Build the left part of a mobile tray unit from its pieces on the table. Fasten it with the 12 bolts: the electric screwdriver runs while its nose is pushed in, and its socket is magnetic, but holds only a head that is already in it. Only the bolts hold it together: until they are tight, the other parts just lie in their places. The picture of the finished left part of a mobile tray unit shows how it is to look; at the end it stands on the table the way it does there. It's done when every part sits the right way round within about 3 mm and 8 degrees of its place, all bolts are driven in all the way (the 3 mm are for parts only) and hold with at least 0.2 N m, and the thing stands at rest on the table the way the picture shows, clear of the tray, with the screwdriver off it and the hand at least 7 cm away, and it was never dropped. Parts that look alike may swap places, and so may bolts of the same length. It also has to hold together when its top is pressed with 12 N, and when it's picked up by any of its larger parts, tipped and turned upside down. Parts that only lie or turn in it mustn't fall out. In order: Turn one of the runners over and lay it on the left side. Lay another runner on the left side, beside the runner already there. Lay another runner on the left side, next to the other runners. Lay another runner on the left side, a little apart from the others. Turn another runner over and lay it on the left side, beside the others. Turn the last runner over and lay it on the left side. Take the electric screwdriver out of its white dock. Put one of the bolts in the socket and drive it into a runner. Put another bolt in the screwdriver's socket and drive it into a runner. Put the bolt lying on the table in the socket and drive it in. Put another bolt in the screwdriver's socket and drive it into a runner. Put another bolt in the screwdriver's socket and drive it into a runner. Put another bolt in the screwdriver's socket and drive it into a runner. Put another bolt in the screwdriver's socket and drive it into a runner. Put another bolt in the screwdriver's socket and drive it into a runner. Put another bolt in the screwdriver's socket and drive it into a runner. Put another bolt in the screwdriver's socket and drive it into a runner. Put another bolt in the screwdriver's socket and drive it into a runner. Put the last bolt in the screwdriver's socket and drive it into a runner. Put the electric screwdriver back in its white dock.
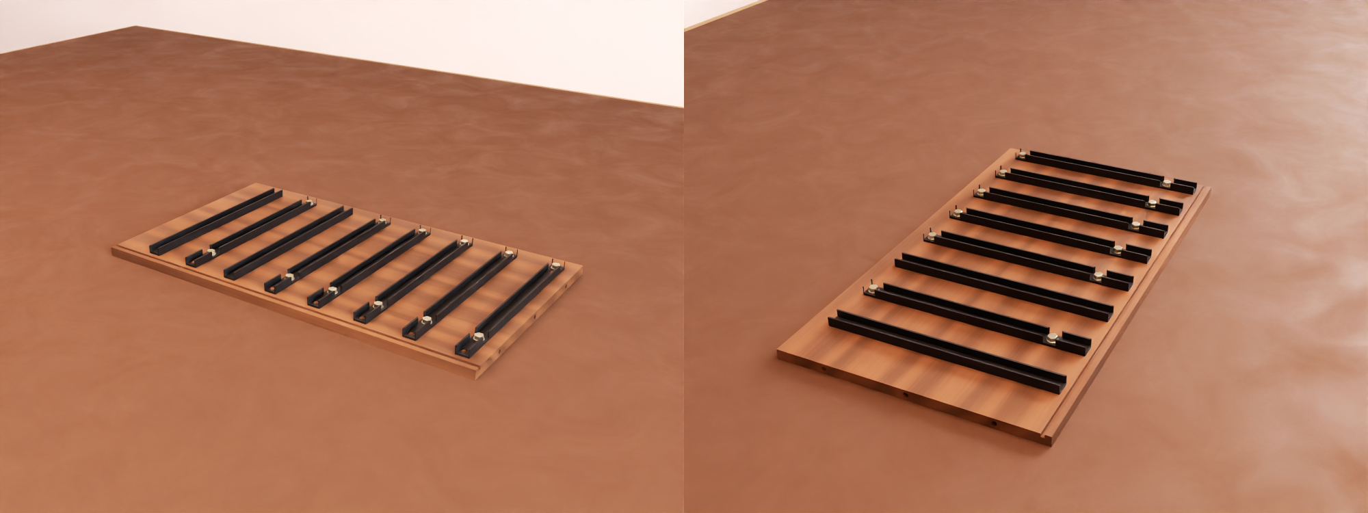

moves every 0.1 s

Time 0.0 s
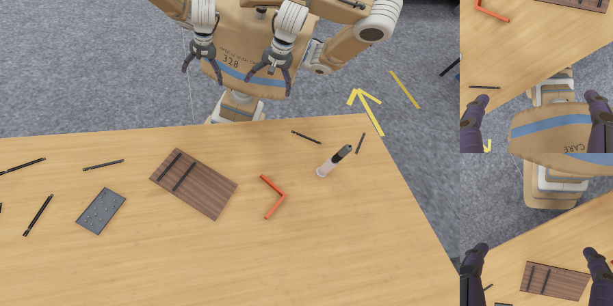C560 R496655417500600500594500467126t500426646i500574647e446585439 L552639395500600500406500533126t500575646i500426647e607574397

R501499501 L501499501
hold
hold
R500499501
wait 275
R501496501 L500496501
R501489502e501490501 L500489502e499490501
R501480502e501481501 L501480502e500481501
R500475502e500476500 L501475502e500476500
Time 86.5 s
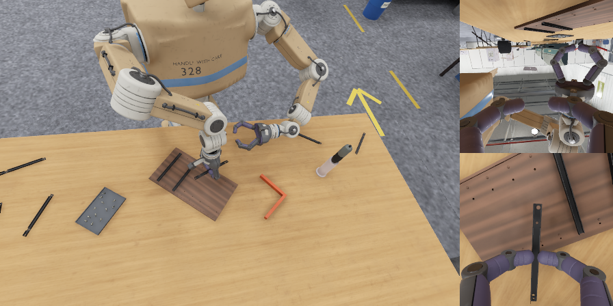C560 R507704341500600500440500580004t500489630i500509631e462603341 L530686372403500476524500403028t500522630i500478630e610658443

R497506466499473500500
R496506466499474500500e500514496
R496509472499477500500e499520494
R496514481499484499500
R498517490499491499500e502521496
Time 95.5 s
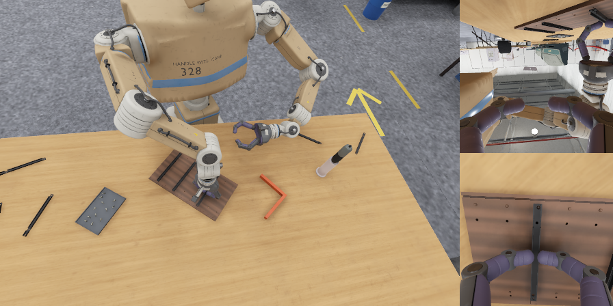C560 R506716325501600500414500551004t500489630i500509631e461616338 L530686372403500476524500403028t500522630i500478630e611658443

hold
hold
R499499501
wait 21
Rt500509494
hold
hold
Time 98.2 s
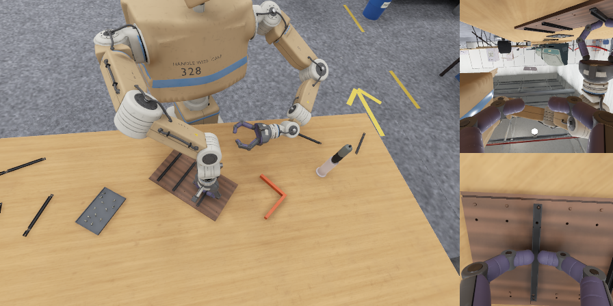C560 R506716325501600500414500551004t500489630i500509631e461616338 L530686372403500476524500403028t500522630i500478630e611658443

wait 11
R499499501
Rt500506496i500492495
Rt500501499i500498499
R499499501t500498500i500501500
Rt500496500i500504500
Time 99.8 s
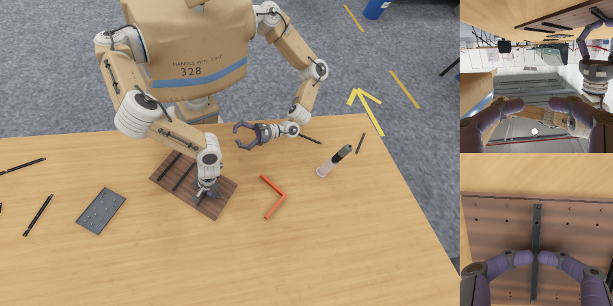C560 R506717325501600500414500551005t500488630i500509631e461617338 L530686372403500476524500403028t500522630i500478630e611658443

Rt500496500i500505500
Rt500498500
hold
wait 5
R499496501
R499488501
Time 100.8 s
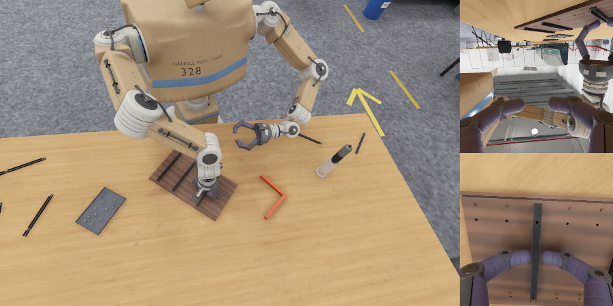C560 R506716325501600500414500551012t500485630i500514631e461616338 L530686372403500476524500403028t500522630i500478630e611658443

R499479501
R498470501
R498466501
R498469500
R499479500
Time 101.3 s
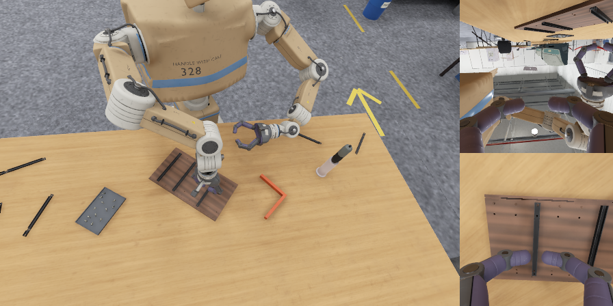C560 R506702325501600500414501551012t500485630i500514631e458607338 L530686372403500476524500403028t500522630i500478630e611658443

R499489501
hold
hold
hold
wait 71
B500498498
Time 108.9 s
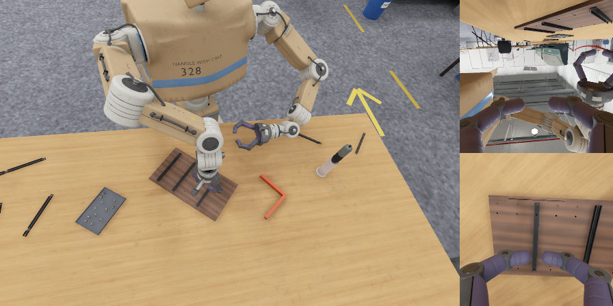C560 R506700325501600500414500551012t500485630i500514631e458606339 L530686372403500476524500403028t500522630i500478630e611658443

B498488490
B494474477
B490460464
B488450455
B487444450
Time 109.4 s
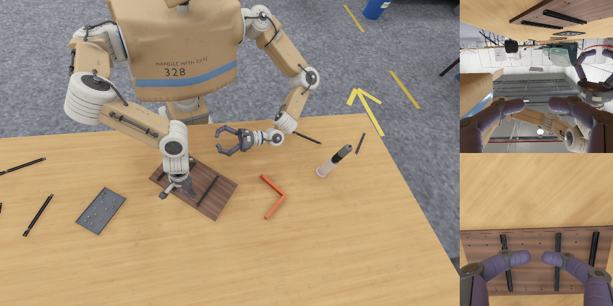C560 R479700320501600500419500559012t500485630i500514631e431606338 L507686364401500486514500401028t500522630i500478630e594659427

B487445451
B488450455
B491460464
B494474477
B498487488
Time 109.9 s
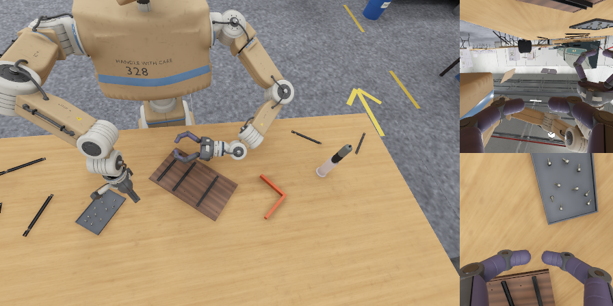C560 R438700316501600500428501569012t500485630i500514631e396606341 L473686356400500500500500400028t500522630i500478630e569658407

B500487488
B500475478
B500460465
B500449456
B500443450
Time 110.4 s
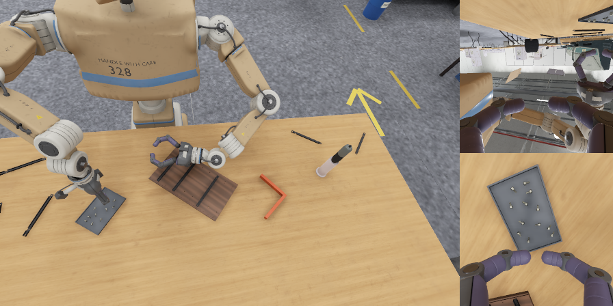C560 R412700314501600500435500576012t500485630i500514631e371606343 L450686351400500510490500400028t500522630i500478630e550659391

B500444450
B500451456
B501460465
B501475478
hold
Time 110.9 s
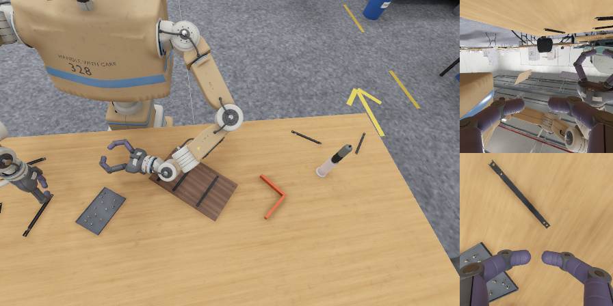C560 R373700315501600500446501584012t500485630i500514631e337606349 L415686346403500524476500403028t500522630i500478630e521658373

hold
hold
hold
hold
hold
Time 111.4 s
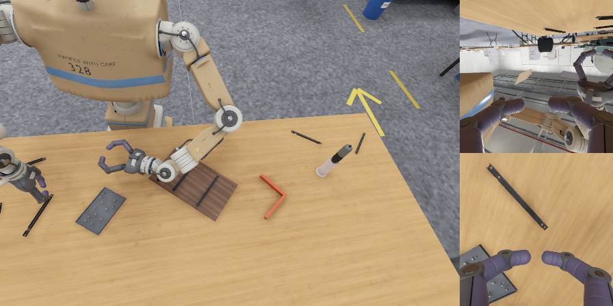C560 R373700315501600500447500585012t500485630i500514631e336606350 L416686346403500524476500403028t500522630i500478630e520658372

hold
hold
hold
R499499501
hold
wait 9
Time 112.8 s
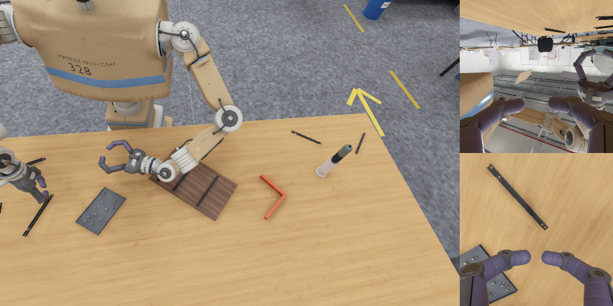C560 R373700315501600500447500585012t500485630i500514631e337606350 L416686346403500524476500403028t500522630i500478630e520658372

R496498505t500497500i500503500
R487499511
R476499517500501500500t500498500
R467500523
R462502528500501500500
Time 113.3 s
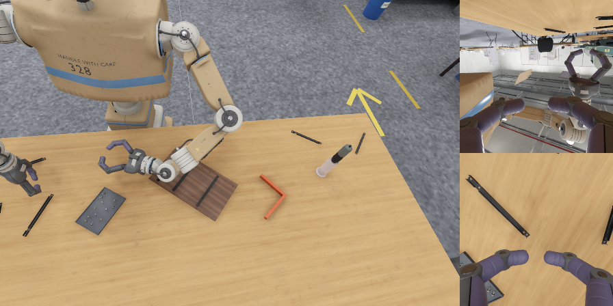C560 R362700322501600499447501585018t500482630i500517631e326604351 L416686346403500524476500403028t500522630i500478630e520658372

R459505532500501500500
R459506531500501501500
R460506530501502501500
R461508529
R460510527e463513522
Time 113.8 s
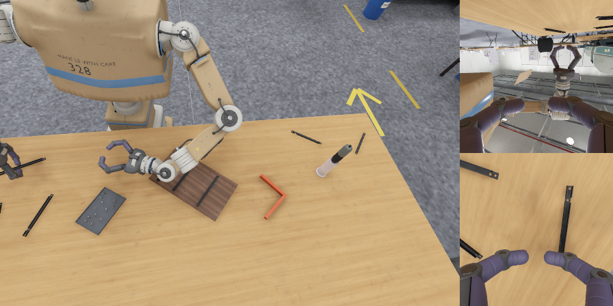C560 R340705336500600499449501586018t500482630i500517631e303606360 L416686346403500524476500403028t500522630i500478630e520658372

R463511523500501500500
R471512519e473518518
R481512513500501501500 Le498500499
R491513507
R498512503
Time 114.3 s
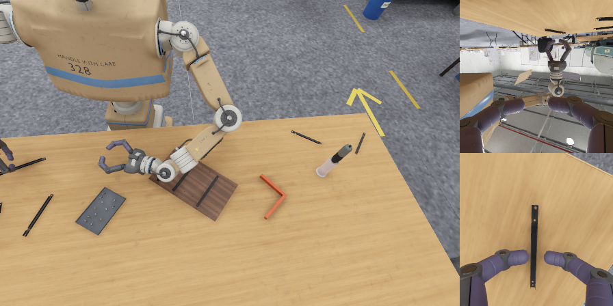C560 R329712343500600499451500587018t500482630i500517631e290614368 L416686346403500524476500403028t500522630i500478630e520659372

hold
hold
hold
hold
R500499501
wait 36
R501500501
R503507501500499500500
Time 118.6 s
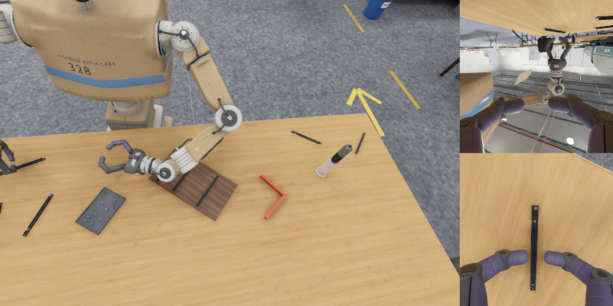C560 R329713343500600499451500587018t500482630i500517631e291615368 L416686346403500524476500403028t500522630i500478630e520658372

R505513501
R504514501
R501510500
R500505501
hold
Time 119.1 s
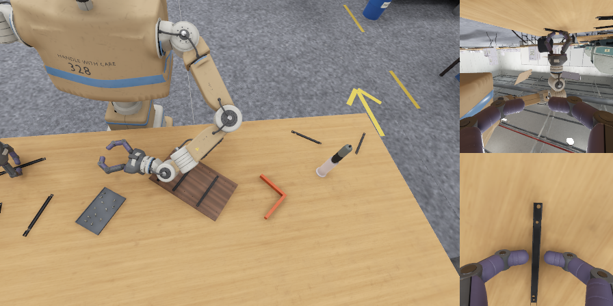C560 R330719343500600500450500586018t500482630i500517631e292619366 L416686346403500524476500403028t500522630i500478630e520658372

hold
Rt500502500i500498500
Rt500506500i500494500
hold
Rt500504500i500494500
Rt500503500i500494499
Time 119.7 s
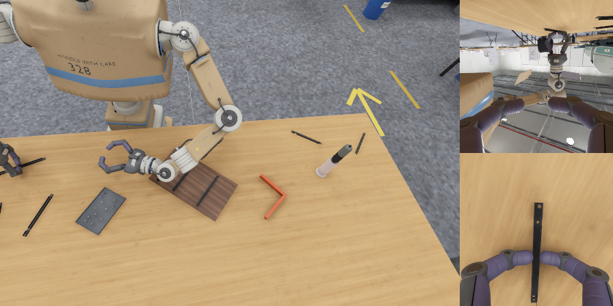C560 R330719343500600500450500586007t500488630i500511631e292619366 L416686346403500524476500403028t500522630i500478630e520658372

Rt500501500i500499499
Rt500501498i500495497
Ri500495496
Rt500503498i500494497
hold
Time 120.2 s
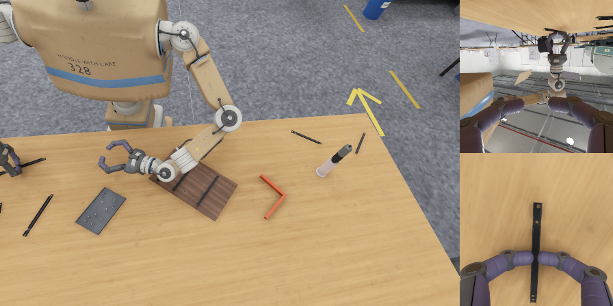C560 R330719343500600500450500586004t500489630i500509630e292619366 L416686346403500524476500403028t500522630i500478630e520658372

hold
Rt500504498i500494497
Ri500493497
Rt500505497
Ri500492496
Rt500506496i500491495
Ri500490495
Rt500507496i500489494
Rt500508496
hold
Ri500488494
hold
hold
hold
hold
Rt500508495
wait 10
R500496501
R500486501
R500474501
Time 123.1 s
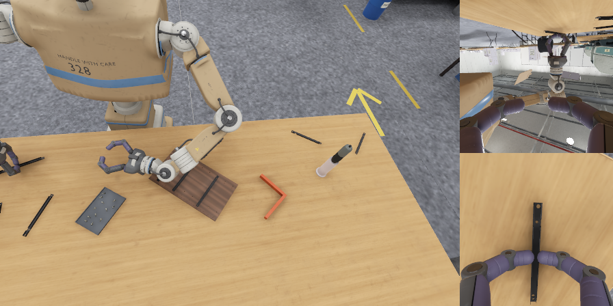C560 R330715343500600499450501587004t500489630i500509631e292617366 L416686346403500524476500403028t500522630i500478630e520659372

R501465502
R501463502
R501468501
R501475500
R501487500
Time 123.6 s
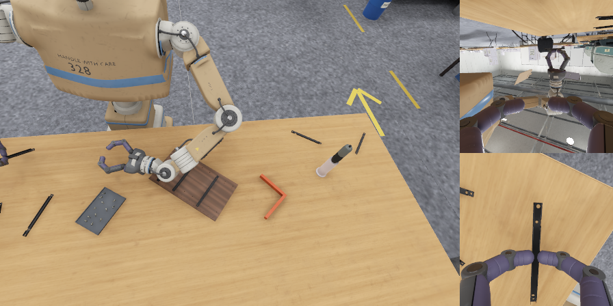C560 R330700343500600499450501587004t500489630i500509631e290609370 L416686346403500524476500403028t500522630i500478630e520659372

R500495500
hold
hold
hold
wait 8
B500506507
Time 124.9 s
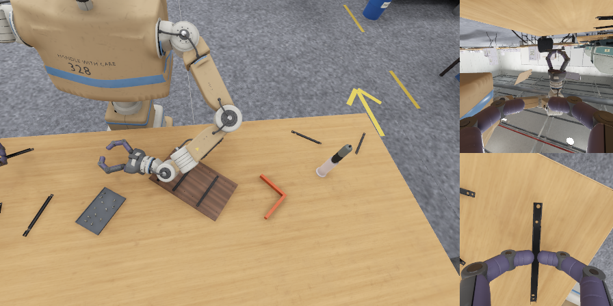C560 R330700343500600500450500586004t500489630i500509631e290609370 L416686346403500524476500403028t500522630i500478630e520658372

B499519522
B497535539
B495547553
B494553560
B495551558
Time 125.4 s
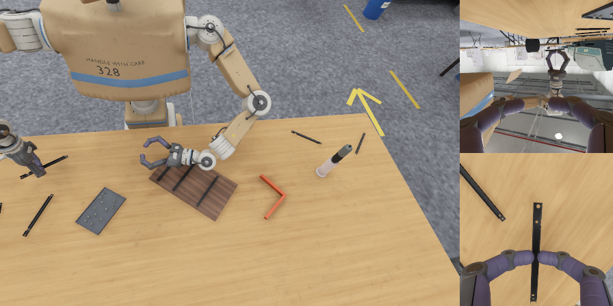C560 R367699334500600499436500577004t500489630i500509631e319608356 L452686351400500507493500400028t500522630i500478630e546658392

B496542548
B498527532
B499514516
B502514516
B504526529
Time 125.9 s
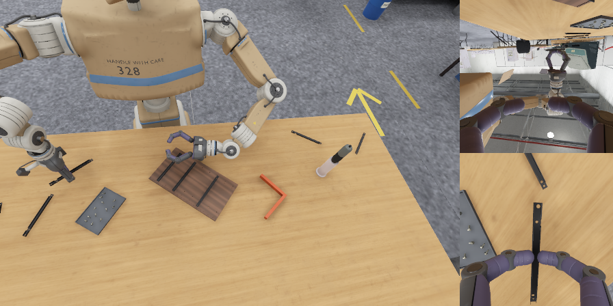C560 R388700331501600500429501570004t500489630i500509631e341609348 L469685357400501497503500400028t500522630i500478630e563659408

B506541545
B507550555
B507552558
B507547553
B506537542
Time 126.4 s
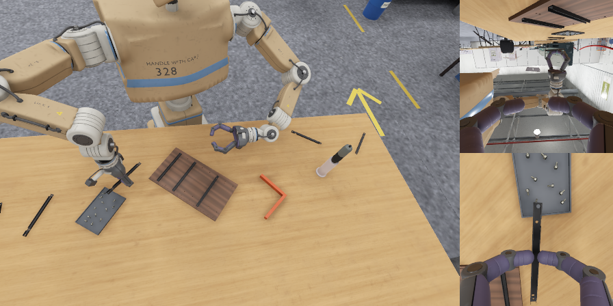C560 R435700328500600499417500555004t500489630i500509631e382608335 L510686368402500478522500402028t500522630i500478630e590658436

B503521524
hold
hold
hold
hold
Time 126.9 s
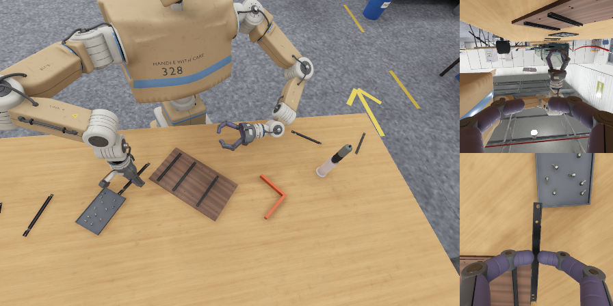C560 R440700328500600500415500553004t500489630i500509631e392609333 L514686370403500476524500403028t500522630i500478630e595658443

hold
hold
hold
hold
hold
hold
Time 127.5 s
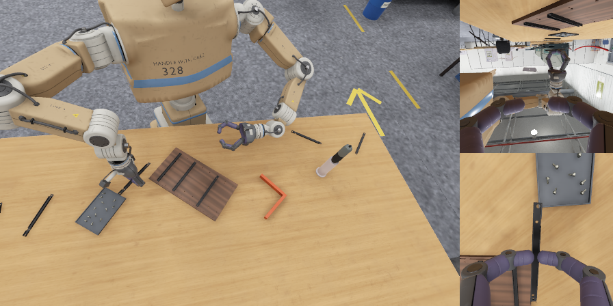C560 R440700328500600499415500553004t500489630i500509631e392609333 L514686370403500476524500403028t500522630i500478630e595658442

hold
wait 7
R508498502
R520498502
R534498502500499500500
R544497501
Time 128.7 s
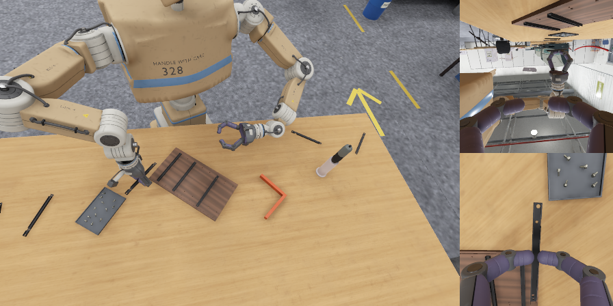C560 R448700328500600500415500553004t500489630i500509631e400608331 L514686370403500476524500403028t500522630i500478630e595658442

R549497501
R550499501499499500500i500488492
R552501501
R552505502
R552508502500499499500e553506507
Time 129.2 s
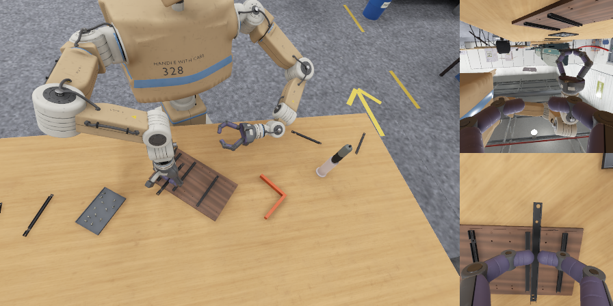C560 R474700329499600499414500552004t500489630i500509631e426609331 L515686370403500476524500403028t500522630i500478630e595658442

R551511503
R546511503499499499500
R540512502499499499500
R529513501
R517516501
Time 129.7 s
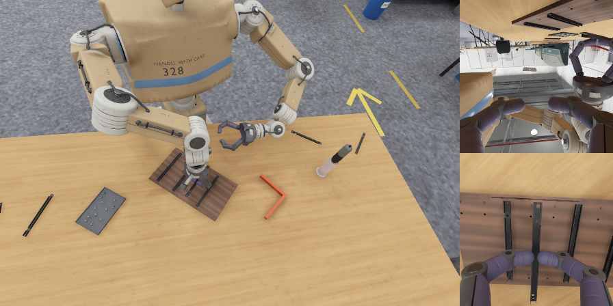C560 R497707331499600500414499550004t500489630i500509631e449614338 L515686371403500476524500403028t500522630i500478630e595659443

R506516500
R501517500
R499512500
hold
hold
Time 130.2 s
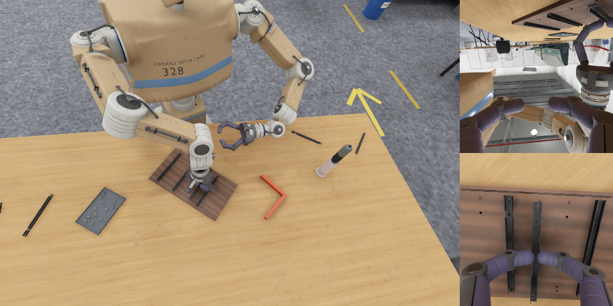C560 R499714331500600499414500550003t500489630i500509631e452619339 L515686370403500476524500403028t500522630i500478630e595659443

hold
hold
R498499501
hold
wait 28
R497501498
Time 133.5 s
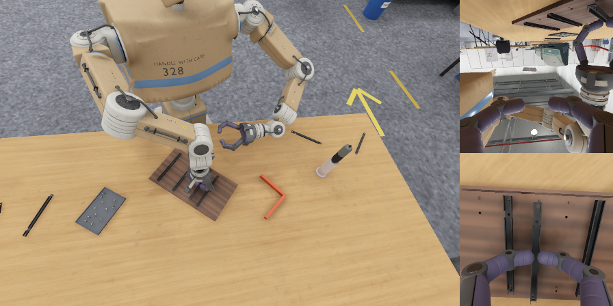C560 R499715331500600499414500550003t500489630i500509631e451619339 L515686371403500476524500403028t500522630i500478630e595659443

R495502496
R495502497
hold
hold
hold
hold
hold
hold
hold
hold
hold
hold
Rt500507495
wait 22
R499500501
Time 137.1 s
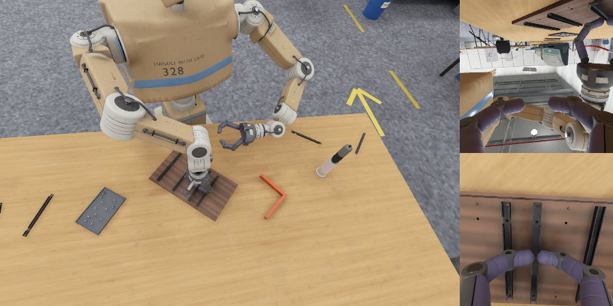C560 R498716330500600499414500550004t500489630i500509631e451620338 L515686371403500476524500403028t500522630i500478630e595659443

hold
R499500500
R499500500
hold
hold
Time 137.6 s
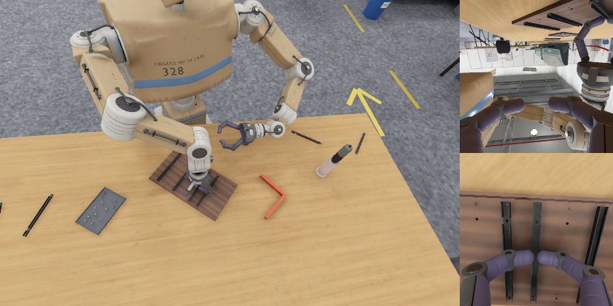C560 R498716330500600499414500550004t500489630i500509631e451621338 L515686371403500476524500403028t500522630i500478630e595659443

R499499501
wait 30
R499498500
R499497500
R499497501
R499498502500501500500
hold
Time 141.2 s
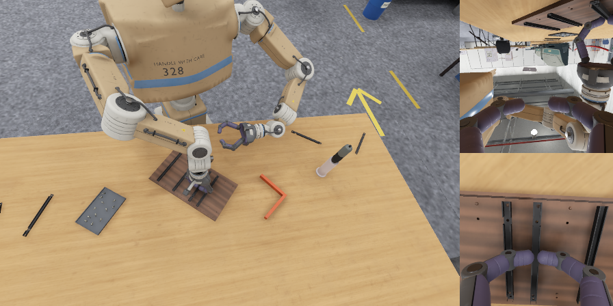C560 R498716330500600499414500551004t500489630i500509631e451620338 L515686371403500476524500403028t500522630i500478630e595659443

hold
R499500501
hold
R499500501
hold
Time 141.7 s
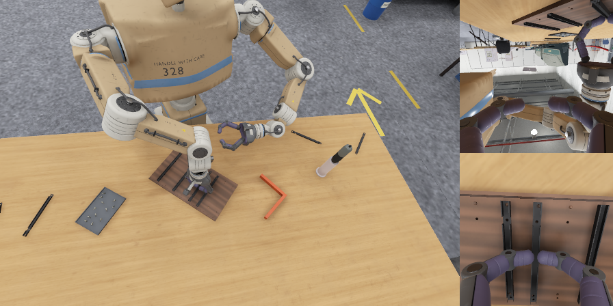C560 R498716330500600499414500551004t500489630i500509631e451621338 L515686371403500476524500403028t500522630i500478630e595659443

hold
Ri500488493
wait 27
R498498501
R498497501
hold
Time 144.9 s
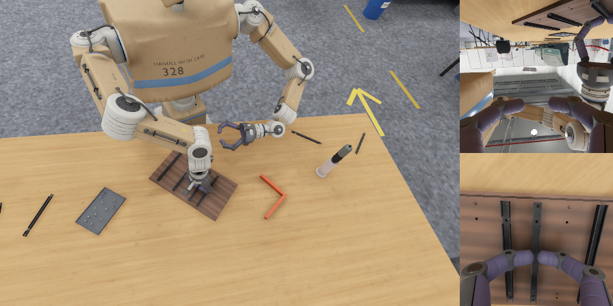C560 R498716330500600499414500551004t500489630i500509631e451621338 L515686370403500476524500403028t500522630i500478630e595659443

R498498501
R498499501
hold
R499500500
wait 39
R498498501
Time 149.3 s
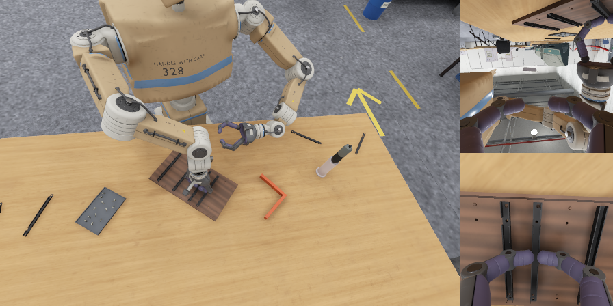C560 R498716330500600499414500551004t500489630i500509631e451621338 L515686371403500476524500403028t500522630i500478630e595659443

hold
hold
R499499501
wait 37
R499499500
hold
hold
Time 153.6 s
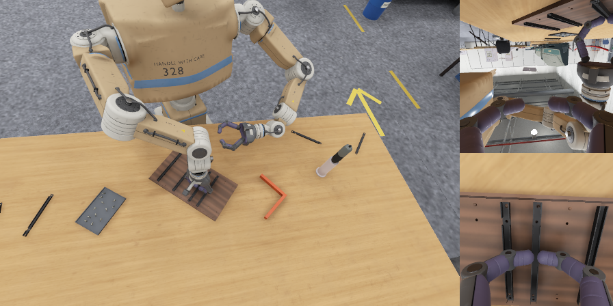C560 R498716330500600499414500551004t500489630i500509631e451621338 L515686371403500476524500403028t500522630i500478630e595659443

R499500501
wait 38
R498499501
R498500501
Rt500508495
hold
hold
hold
hold
hold
hold
hold
hold
hold
hold
hold
hold
hold
hold
hold
hold
hold
hold
hold
hold
hold
hold
hold
hold
hold
hold
hold
hold
hold
hold
hold
hold
hold
hold
hold
R499500501
Rt500507495i500490494
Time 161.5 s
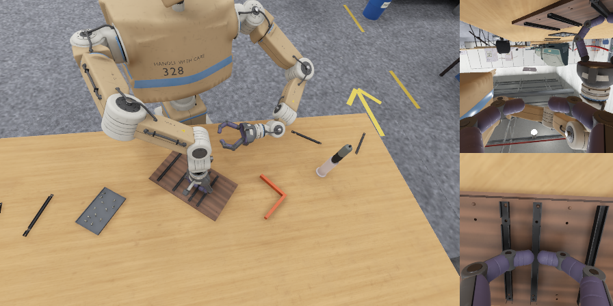C560 R498717330500600499414500551004t500489630i500509631e451621338 L515686371403500476524500403028t500522630i500478630e595659442

Rt500503498i500496498
Rt500499500i500501500
Rt500497500i500503500
Rt500495500i500505500
Rt500498500i500505500
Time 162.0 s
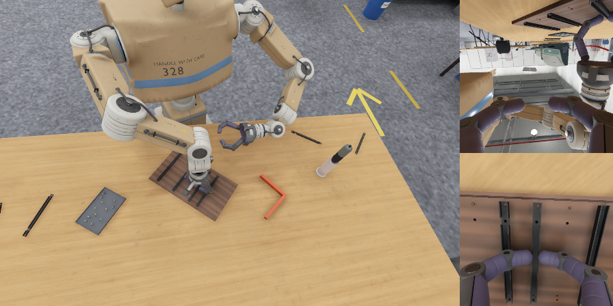C560 R498717330500600499414500551009t500486630i500511631e451621338 L515686370403500476524500403028t500522630i500478630e595659442

Ri500503500
hold
hold
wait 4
R499492501
R499484502
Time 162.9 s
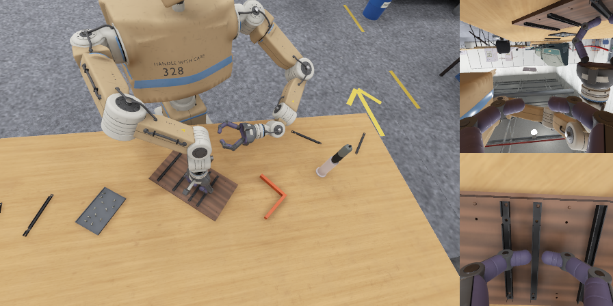C560 R498715330500600499414500551012t500486630i500514631e451621338 L515686370403500476524500403028t500522630i500478630e595659443

R499473501
R498467501
R498468500
R499475500
R500486500
